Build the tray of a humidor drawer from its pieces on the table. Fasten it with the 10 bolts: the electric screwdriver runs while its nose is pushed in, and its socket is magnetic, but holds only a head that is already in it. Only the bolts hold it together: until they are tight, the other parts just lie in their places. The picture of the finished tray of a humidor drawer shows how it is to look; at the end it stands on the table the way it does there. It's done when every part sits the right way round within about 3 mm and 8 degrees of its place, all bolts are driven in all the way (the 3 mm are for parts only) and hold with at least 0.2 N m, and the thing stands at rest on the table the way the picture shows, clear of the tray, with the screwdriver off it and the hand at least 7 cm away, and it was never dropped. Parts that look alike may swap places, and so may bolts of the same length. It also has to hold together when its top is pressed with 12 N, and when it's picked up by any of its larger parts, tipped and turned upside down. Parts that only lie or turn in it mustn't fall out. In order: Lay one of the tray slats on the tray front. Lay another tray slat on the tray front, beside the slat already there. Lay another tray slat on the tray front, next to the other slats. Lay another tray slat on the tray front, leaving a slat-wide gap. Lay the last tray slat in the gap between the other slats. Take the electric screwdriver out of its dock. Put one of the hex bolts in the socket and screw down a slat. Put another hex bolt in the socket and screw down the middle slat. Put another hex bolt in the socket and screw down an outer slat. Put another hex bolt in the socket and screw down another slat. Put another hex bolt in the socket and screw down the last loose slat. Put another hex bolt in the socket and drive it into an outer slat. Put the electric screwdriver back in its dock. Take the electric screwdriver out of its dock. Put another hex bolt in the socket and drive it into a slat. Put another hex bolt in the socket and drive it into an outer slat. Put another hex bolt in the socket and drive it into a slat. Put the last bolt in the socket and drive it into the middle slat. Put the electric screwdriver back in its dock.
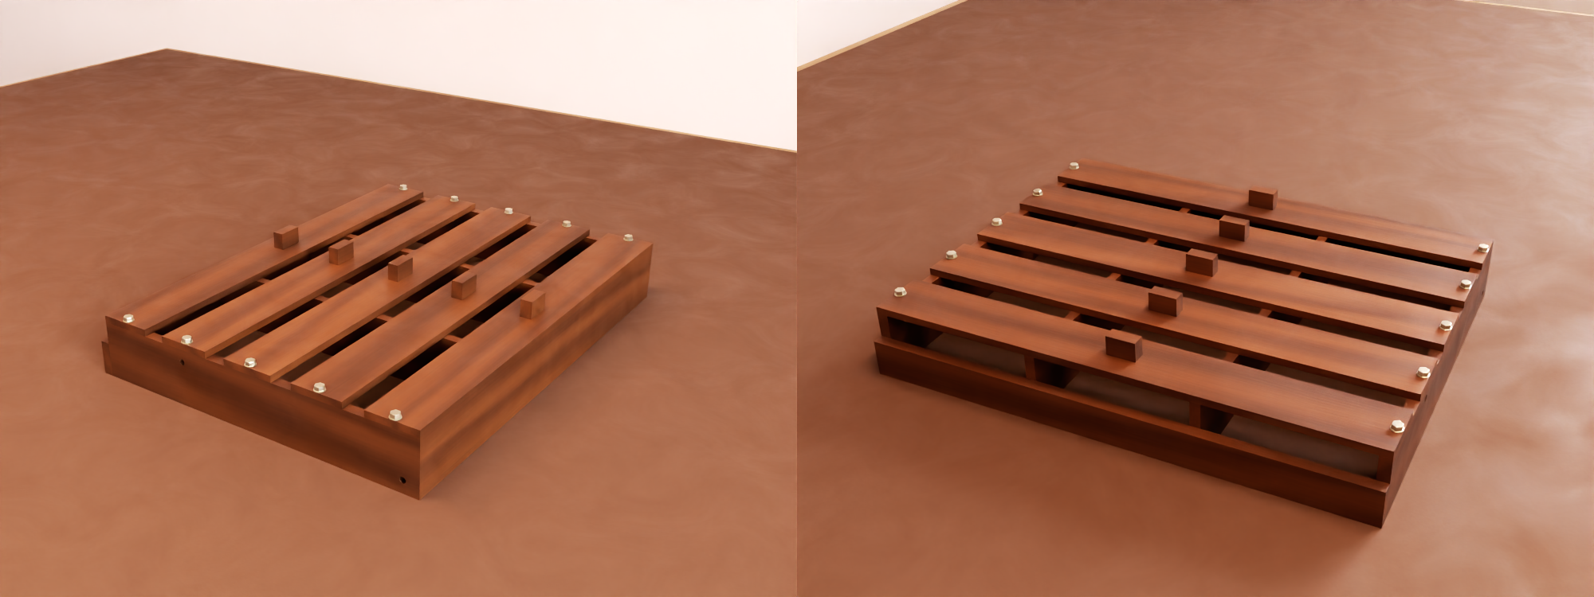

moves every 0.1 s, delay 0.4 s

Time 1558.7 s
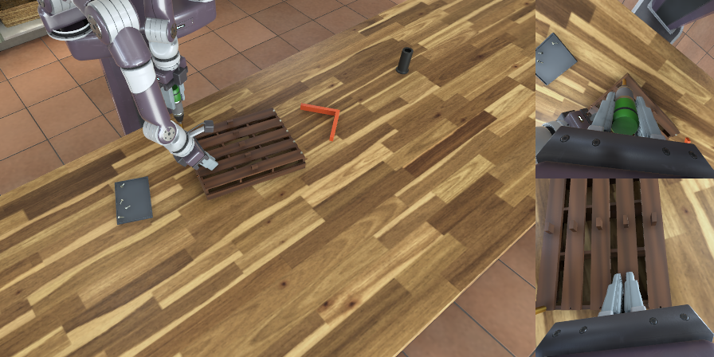C551 R462741463546585526551499414008e420627465 L436709493500600500549500587033e441586515

hold
hold
hold
hold
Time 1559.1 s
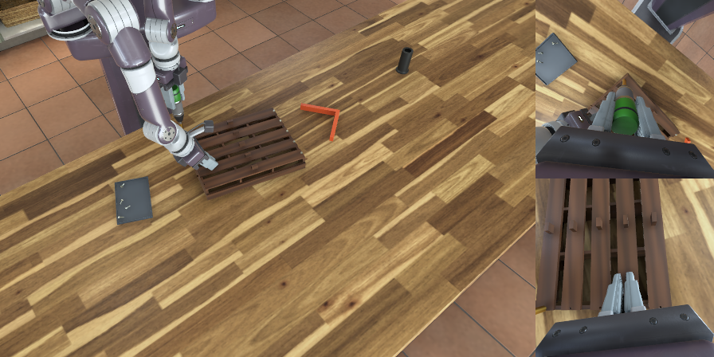C551 R462741463546585526551499414008e420627465 L436709493500600500549500587033e441586515

hold
hold
hold
hold
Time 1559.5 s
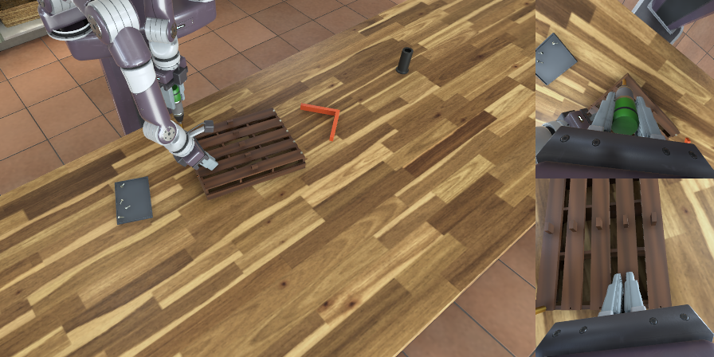C551 R462741463546585526551499414008e420627465 L436709493500600500549500587033e441586515

hold
hold
hold
hold
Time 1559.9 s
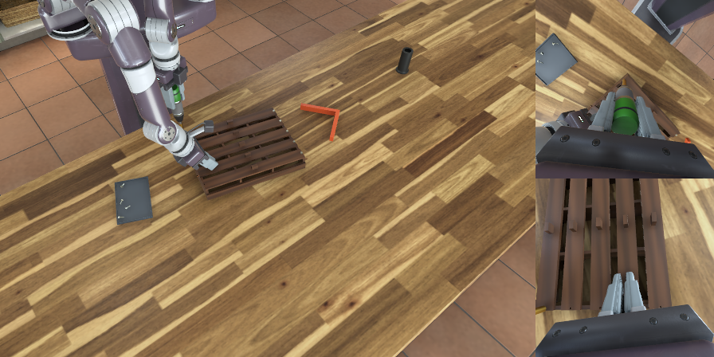C551 R462741463546585526551499414008e420627465 L436709493500600500549500587033e441586515

hold
hold
hold
hold
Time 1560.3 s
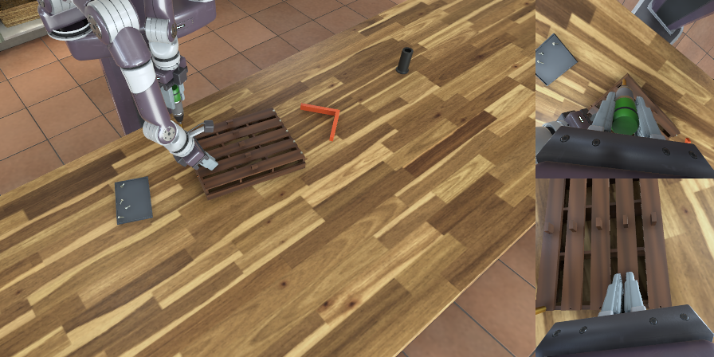C551 R462741463546585526551499414008e420627465 L436709493500600500550500587033e441586515

hold
hold
hold
L500501501
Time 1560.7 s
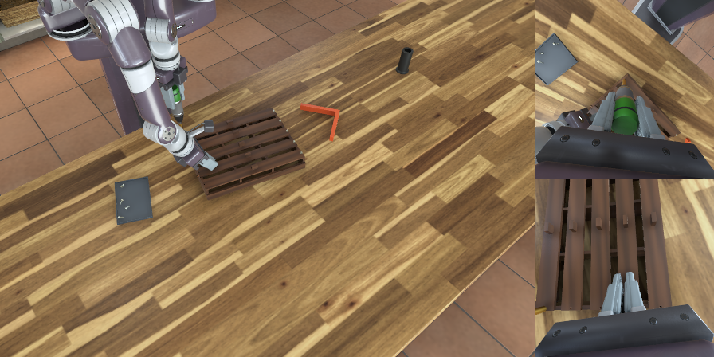C551 R462741463546585526551499414008e420627465 L436709492500600500549500587033e441586515

R500502502
hold
hold
hold
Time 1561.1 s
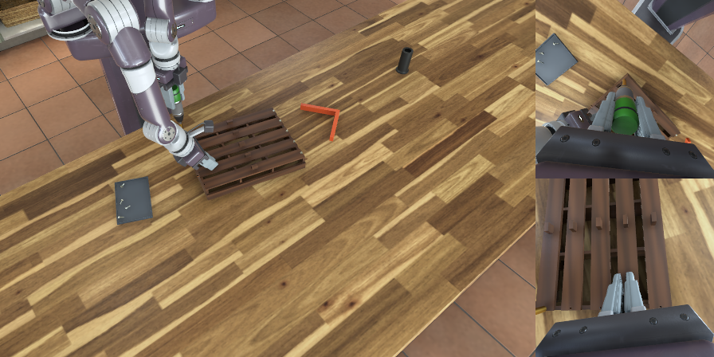C551 R462741463546585526551499414008e420627465 L436709492500600500549500587033e441586515

hold
hold
hold
hold
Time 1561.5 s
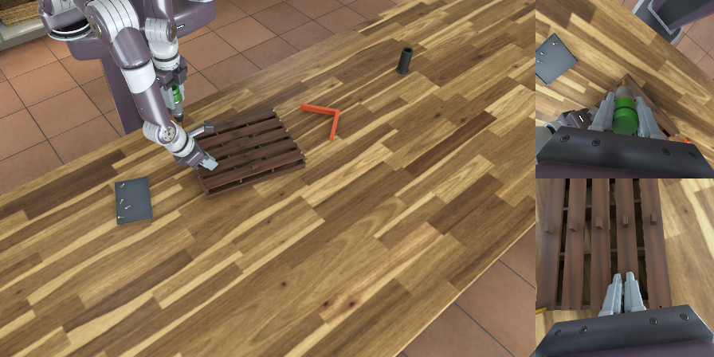C551 R462741463546585526551499414008e420627465 L436709492500600500549500587033e441586515

hold
hold
hold
hold
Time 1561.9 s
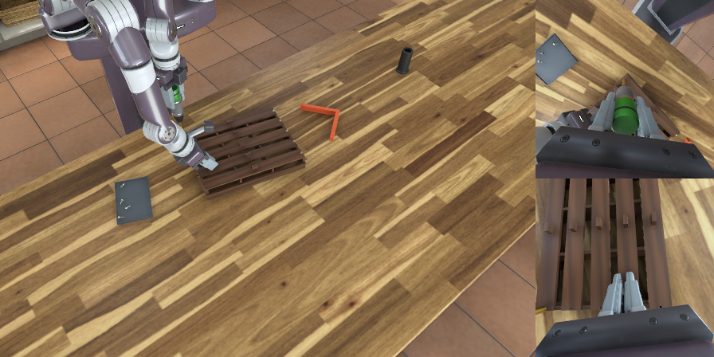C551 R462741463546585526551499414008e420627465 L436709492500600500549500587033e441586515

hold
hold
hold
hold
